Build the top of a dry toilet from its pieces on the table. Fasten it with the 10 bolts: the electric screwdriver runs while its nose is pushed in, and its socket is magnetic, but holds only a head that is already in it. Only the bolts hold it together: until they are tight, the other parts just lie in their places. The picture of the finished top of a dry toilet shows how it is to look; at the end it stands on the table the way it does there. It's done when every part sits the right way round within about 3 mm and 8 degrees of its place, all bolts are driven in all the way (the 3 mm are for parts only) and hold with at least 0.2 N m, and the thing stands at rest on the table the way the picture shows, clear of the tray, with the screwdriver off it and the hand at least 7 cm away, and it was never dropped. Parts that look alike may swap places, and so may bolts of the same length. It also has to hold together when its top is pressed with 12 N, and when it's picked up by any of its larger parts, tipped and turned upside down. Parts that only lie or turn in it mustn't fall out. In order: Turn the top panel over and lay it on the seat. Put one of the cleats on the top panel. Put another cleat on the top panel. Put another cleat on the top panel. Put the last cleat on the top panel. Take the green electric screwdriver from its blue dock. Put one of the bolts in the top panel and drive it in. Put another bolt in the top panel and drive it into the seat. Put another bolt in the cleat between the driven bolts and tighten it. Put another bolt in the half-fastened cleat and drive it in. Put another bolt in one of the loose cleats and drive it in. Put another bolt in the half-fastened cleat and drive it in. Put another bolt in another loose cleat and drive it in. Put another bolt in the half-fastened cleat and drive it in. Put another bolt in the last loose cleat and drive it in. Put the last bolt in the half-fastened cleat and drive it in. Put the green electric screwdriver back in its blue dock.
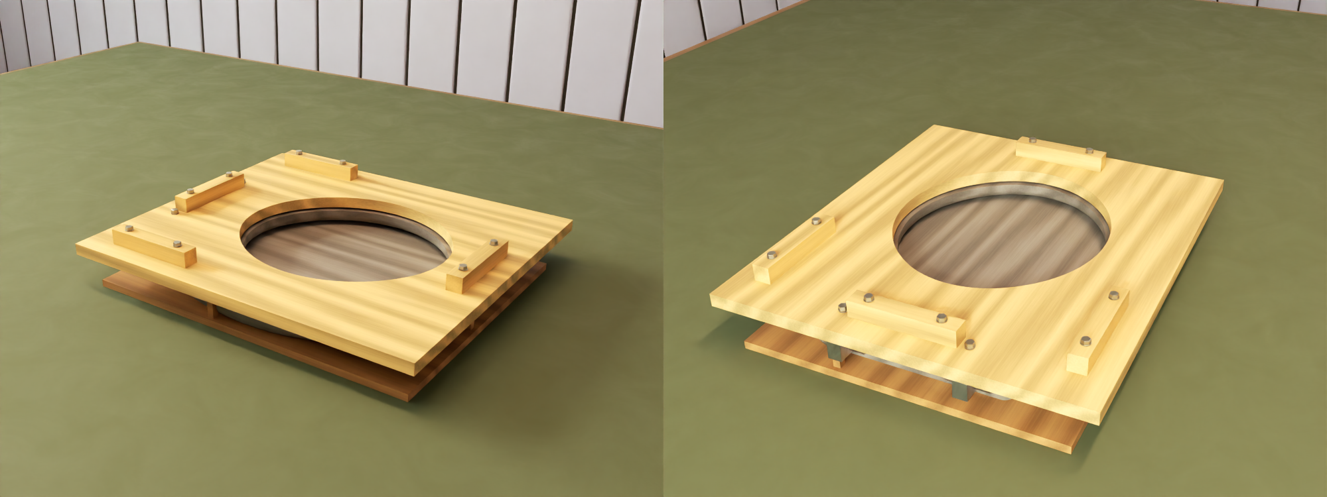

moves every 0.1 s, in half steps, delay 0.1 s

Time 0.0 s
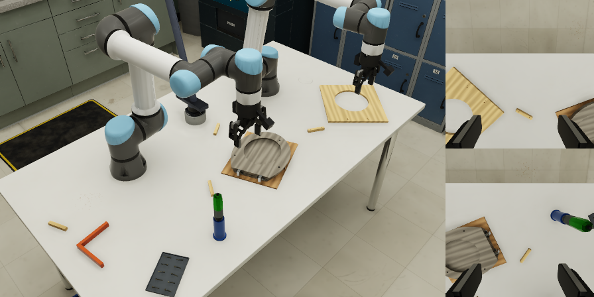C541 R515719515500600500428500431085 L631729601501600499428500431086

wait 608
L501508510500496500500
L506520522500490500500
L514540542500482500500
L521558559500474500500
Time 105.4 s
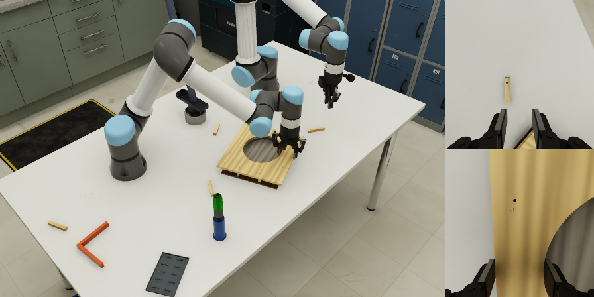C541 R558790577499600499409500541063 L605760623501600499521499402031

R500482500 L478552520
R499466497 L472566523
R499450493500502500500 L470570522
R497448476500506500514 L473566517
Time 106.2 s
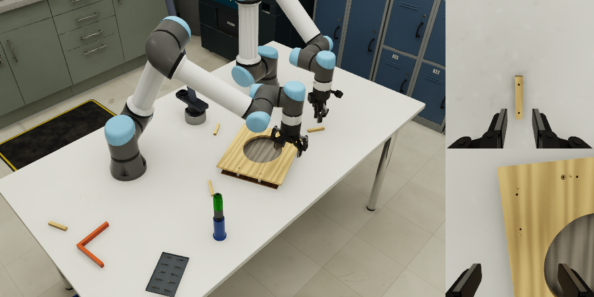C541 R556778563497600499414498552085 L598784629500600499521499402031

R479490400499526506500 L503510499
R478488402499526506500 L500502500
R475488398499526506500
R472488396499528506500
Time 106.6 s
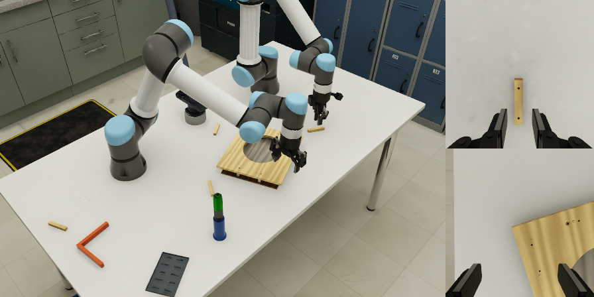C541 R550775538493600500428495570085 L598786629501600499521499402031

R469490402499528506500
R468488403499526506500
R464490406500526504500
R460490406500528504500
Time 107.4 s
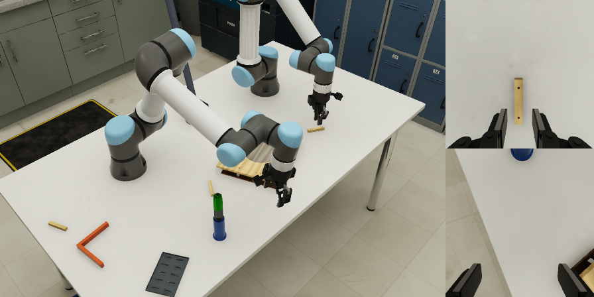C541 R534771500486599504461490591085 L598786629501600499521499402031

R435496422501526507500
R432496425500528504500
R432496427500528504500
R431496426501526507500
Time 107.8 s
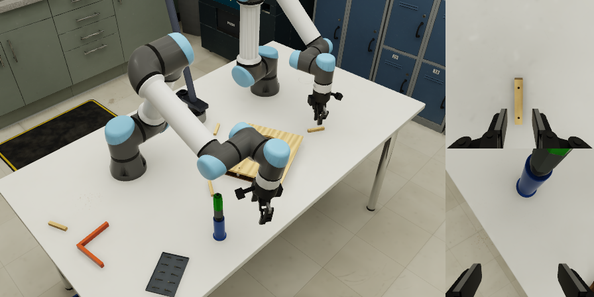C541 R518771481484598509483488598085 L598786629501600499521499402031

R430498428501526507500
R424498430501528507500
R423498436501528507500
R420498441502528505500
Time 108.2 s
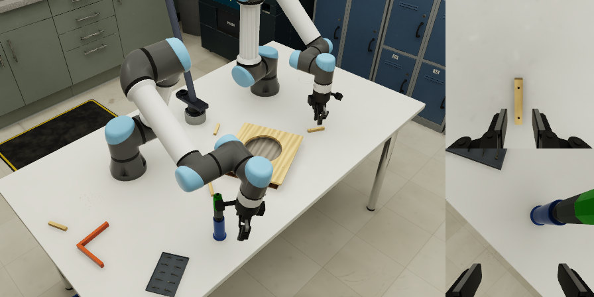C541 R504770467481597513502487599085 L598786629501600499521499402031

R417498448502526505500
R412500453501526507500
R409502458501528507500
R405500462503528506500
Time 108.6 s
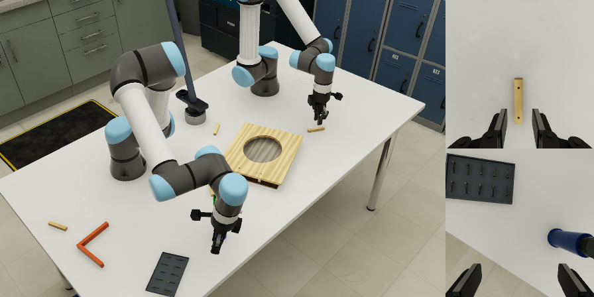C541 R483770455481596519525486596085 L598786629500600499521499402031

R399498464503528506500
R397498463503528506500
R396498465503528506500
R397496467502528508500
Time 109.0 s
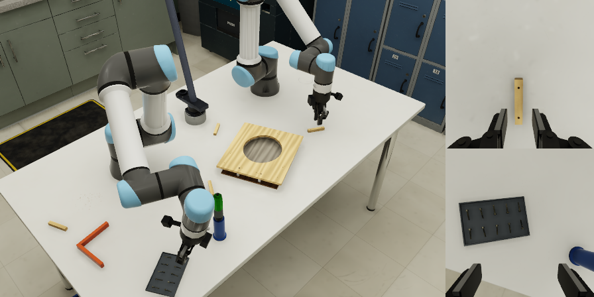C541 R461770447482595526546485588085 L598786629500600499521499402031

R402498475501528507500
R402500479503528506500
R401502485503528506500
R400504492503528506500
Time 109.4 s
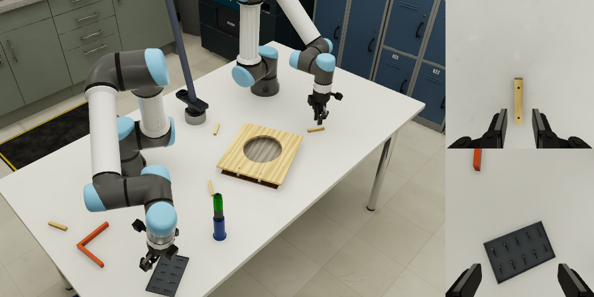C541 R440770442484594531564486576085 L598786629500600499521499402031

R400504496503530506500
R402506501505530507500
R404502510505528507500
R403502516505528507500
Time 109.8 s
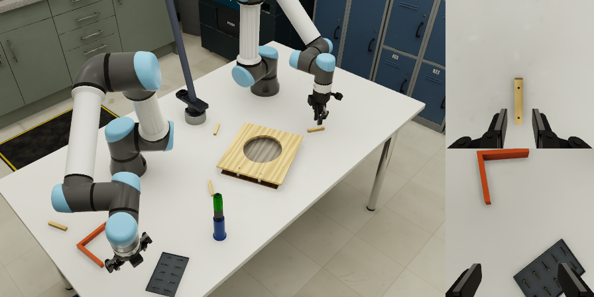C541 R418771442487592538580487559085 L598786629500600499521499402031

R398504520504530505500
R399506523504530505500
R402508527505530507500
R404508530505530507500
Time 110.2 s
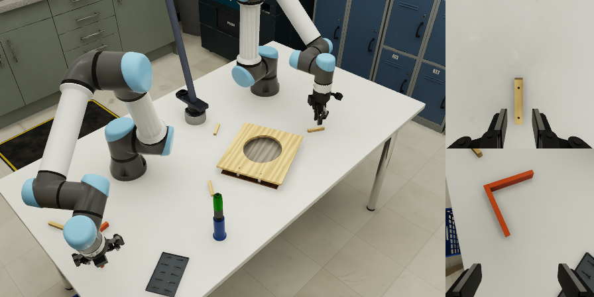C541 R396772447493590543592489538085 L598786629500600499521499402031

R406506536506530506500
R409504542506530506500
R417506548508530507500
R420508557508530507500
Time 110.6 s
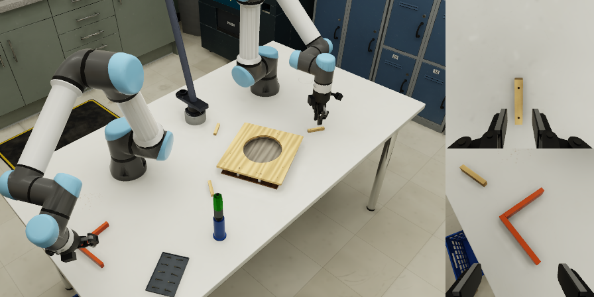C541 R376773456500588548598491515085 L598786629500600499521499402031

R422508565509530505500
R425510568507532504500
R431512569509532505500
R435514574508532507500
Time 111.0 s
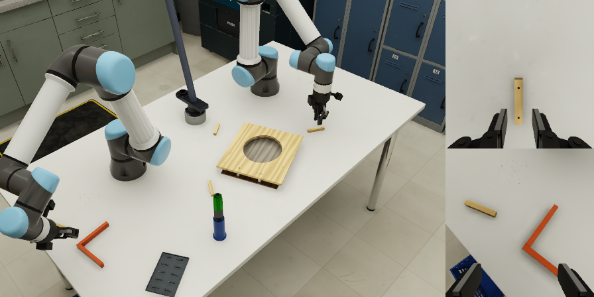C541 R360776471510585551599494491085 L598786629500600499521499402031

R438514578508532507500
R439514579509530505500
R436514577509530505500
R444520565507526504500
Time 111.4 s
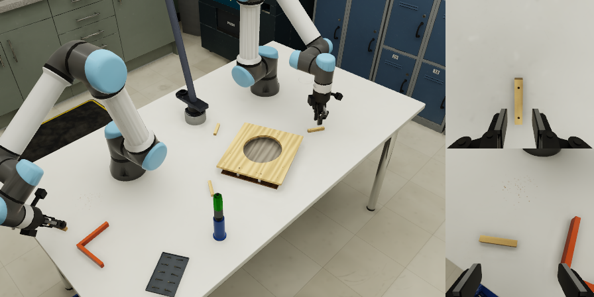C541 R348778486519583553595498470085 L598786629500600499521499402031

R466534545505516503500
R488542527504506502500
R497538514 L500500500
R499524506
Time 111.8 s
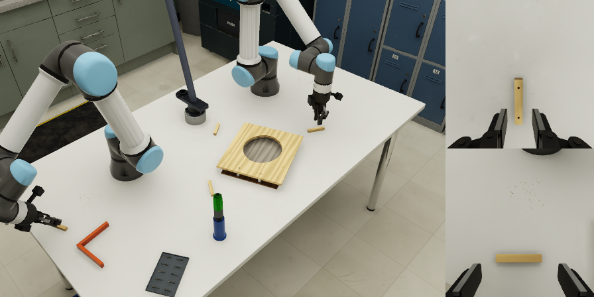C541 R341786495524582553591500460085 L598786629501600499521499402031

hold
R500502500 L500500500
hold
hold
